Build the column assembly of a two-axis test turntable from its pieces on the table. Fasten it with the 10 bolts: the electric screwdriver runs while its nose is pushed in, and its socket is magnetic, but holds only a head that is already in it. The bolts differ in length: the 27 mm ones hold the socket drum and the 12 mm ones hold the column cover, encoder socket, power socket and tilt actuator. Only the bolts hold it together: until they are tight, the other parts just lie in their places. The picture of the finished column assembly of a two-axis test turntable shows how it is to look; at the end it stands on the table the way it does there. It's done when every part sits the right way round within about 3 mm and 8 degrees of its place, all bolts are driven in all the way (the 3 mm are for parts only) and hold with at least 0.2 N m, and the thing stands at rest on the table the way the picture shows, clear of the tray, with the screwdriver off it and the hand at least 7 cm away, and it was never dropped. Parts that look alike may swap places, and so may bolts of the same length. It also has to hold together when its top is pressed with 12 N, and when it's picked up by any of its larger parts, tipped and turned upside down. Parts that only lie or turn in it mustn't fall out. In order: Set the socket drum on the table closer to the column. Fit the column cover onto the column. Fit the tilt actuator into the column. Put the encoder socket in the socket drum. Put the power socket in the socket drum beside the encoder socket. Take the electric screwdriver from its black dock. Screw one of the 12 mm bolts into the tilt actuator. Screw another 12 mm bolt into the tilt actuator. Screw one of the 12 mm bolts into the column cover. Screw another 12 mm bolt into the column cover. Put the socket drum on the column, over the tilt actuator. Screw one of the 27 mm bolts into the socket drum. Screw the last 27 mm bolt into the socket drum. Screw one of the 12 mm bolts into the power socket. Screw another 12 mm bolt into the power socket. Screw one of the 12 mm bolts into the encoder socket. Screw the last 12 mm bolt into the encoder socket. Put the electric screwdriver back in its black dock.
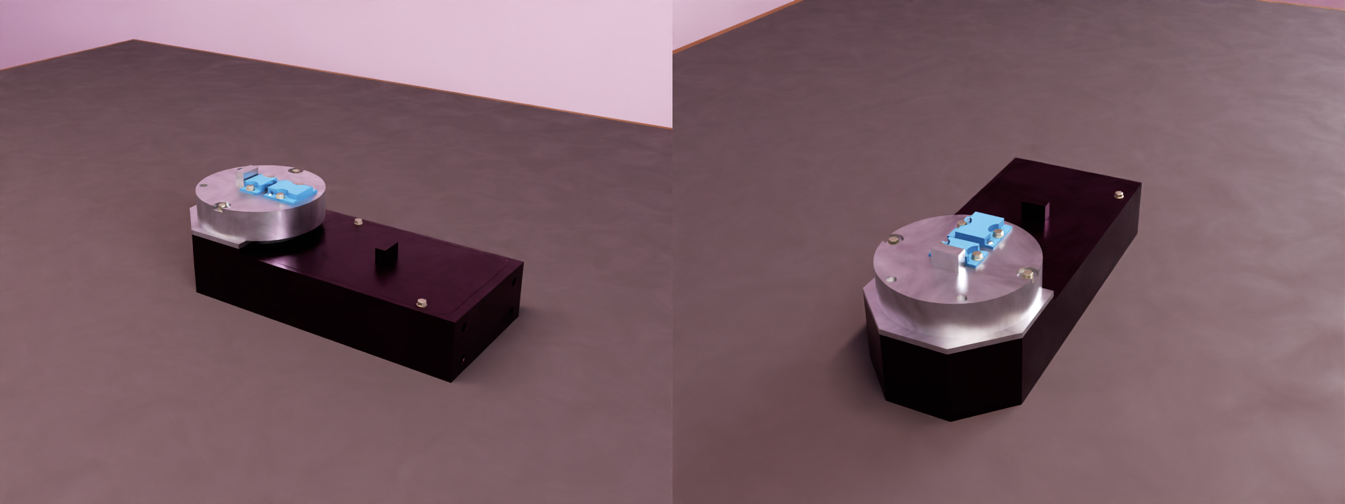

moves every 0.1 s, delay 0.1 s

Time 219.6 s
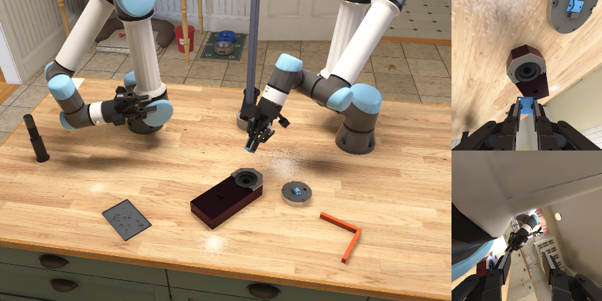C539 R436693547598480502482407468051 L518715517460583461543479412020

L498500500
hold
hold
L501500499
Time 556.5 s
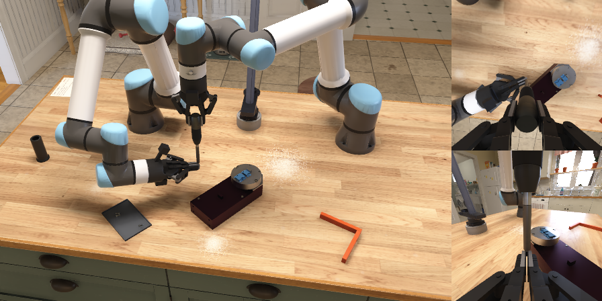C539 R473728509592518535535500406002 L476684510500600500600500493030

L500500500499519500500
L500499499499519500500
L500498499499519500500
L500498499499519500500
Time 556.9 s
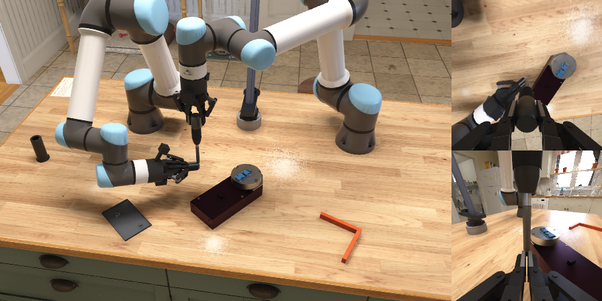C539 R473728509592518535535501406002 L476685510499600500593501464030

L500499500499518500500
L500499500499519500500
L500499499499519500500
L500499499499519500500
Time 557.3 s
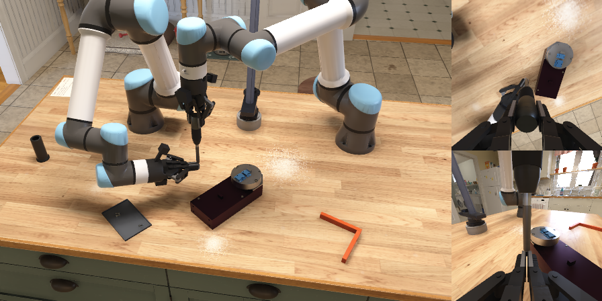C539 R473728509592518535535500406002 L476685510499600500579501439030

L500499500499518500500
L500499500499518500500
L500500499499518500500
L500500499499519500500
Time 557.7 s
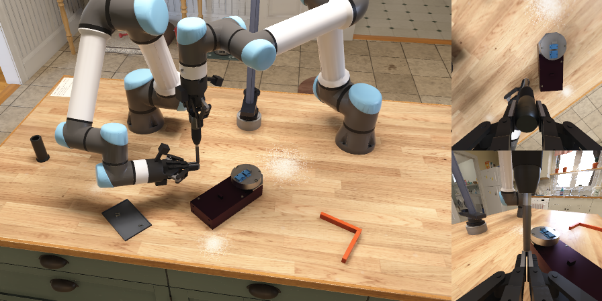C539 R473728509592518535535500406002 L476685510499600500561501421030

L500500500499519500500
L500500500499510500500
L500500500499500500500
L500500500499497500500
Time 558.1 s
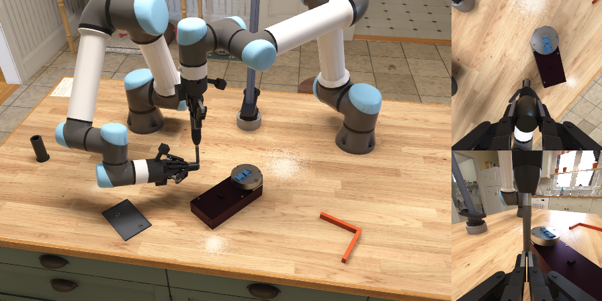C539 R473728509592518535535500406002 L476685510499600500540501409030

hold
hold
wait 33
R500500500500500500514
R500500500500500500504
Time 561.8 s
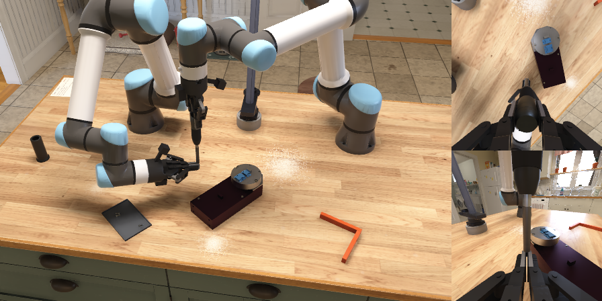C539 R473728509592518535535500406002 L476685510499600500543500410030

R499500500 L500498500
R494499498 L501494501500499500500
R487499495501499502500 L505491500500498500500
R476503491505495510500 L514493499500495500500
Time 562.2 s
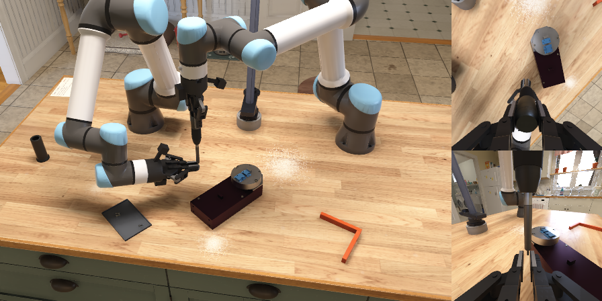C539 R472728509592518535535500406010 L476684510499600499543500410030

R467507487509491519500 L525498499501490500500
R462511484510490528500 L535502497501486500500
R459514483510492535500 L541504494500484499500
R459515483508496538500 L544505491500484499500
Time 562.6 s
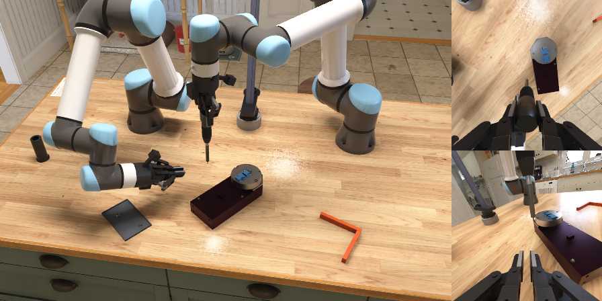C539 R459731503581536547542521412010 L486683509499600500555501417030

R460514483506500540500 L542506491500484499500
R461512482503504541500 L534507493500486500500
R461511481500507541500 L526509495500490499500
R463510482496511539500 L514509498500494499500
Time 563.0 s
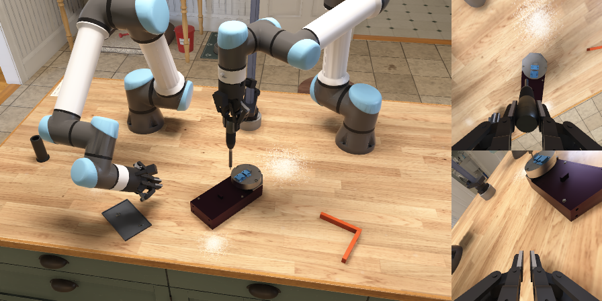C539 R441737496549569553521549416010 L504686505499600500574501432030

R464510483493514538500 L506509500
R463510484490518538500
R464510485487520536500 L500501500
R465509484485521534500
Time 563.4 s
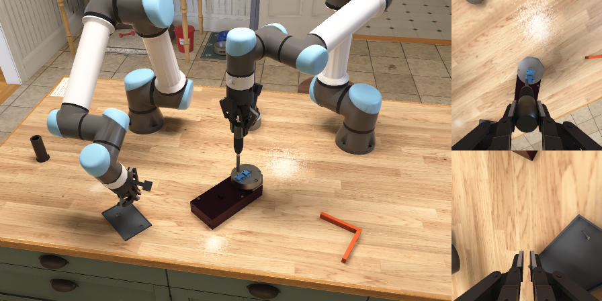C539 R425742488513591540475542413010 L508690505500600500577500436030

R468508485484520529500
R477505489487514521500
R487503494491509513500
hold
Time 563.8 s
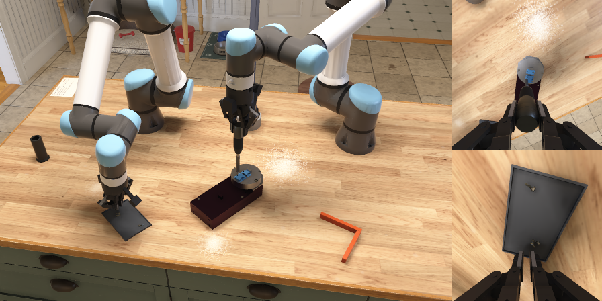C539 R411745482483596522440507420010 L508690505500600500577500436030

R499500499498501502500
R500500500499500501500
hold
hold
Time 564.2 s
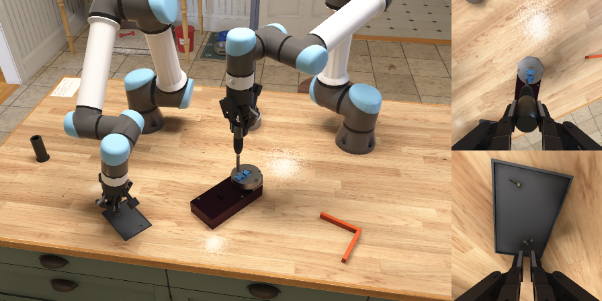C539 R410746482479596518437501423010 L508690505500600500577500436030

hold
hold
hold
hold
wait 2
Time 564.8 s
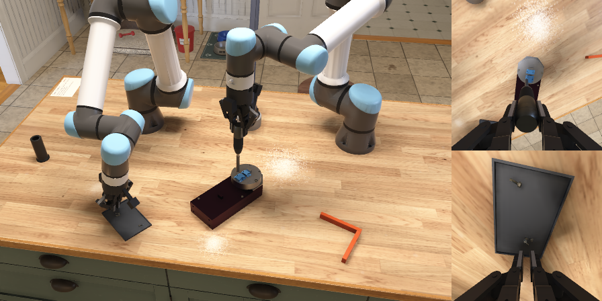C539 R410746482479596518437500423010 L508690505500600500577500436030

hold
hold
hold
hold
hold
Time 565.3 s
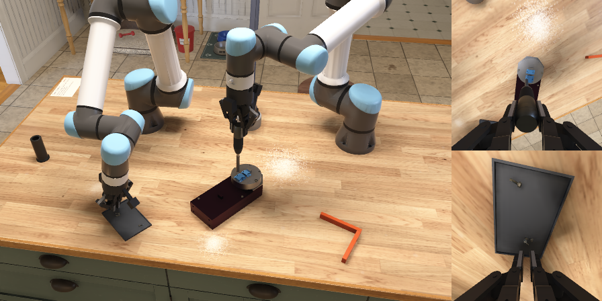C539 R410746482479596518437500423010 L508690505500600500577500436030

hold
hold
hold
hold
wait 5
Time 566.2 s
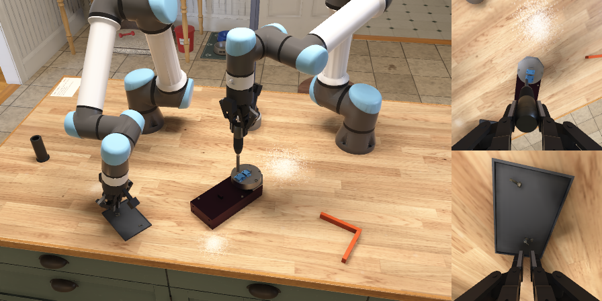C539 R410746482479596518437500423010 L508690505500600500577500436030

hold
hold
hold
hold
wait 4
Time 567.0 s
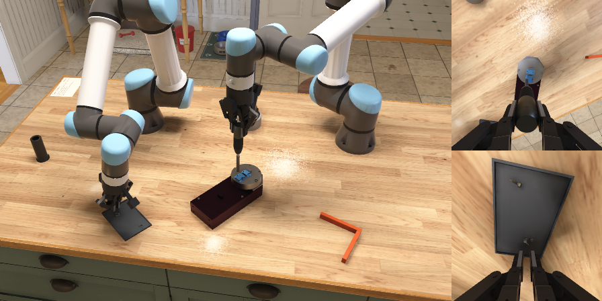C539 R410746482479596518437500423010 L508690505500600500577500436030

hold
hold
hold
hold
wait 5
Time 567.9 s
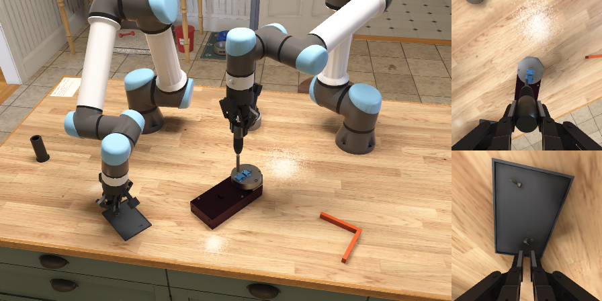C539 R410746482479596518437500423010 L508690505500600500577500436030

hold
hold
hold
hold
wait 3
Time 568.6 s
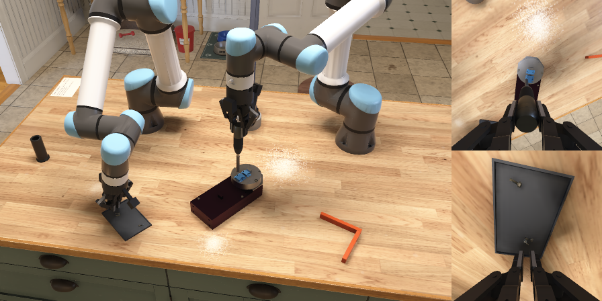C539 R410746482479596518437500423010 L508690505500600500577500436030

hold
hold
hold
hold
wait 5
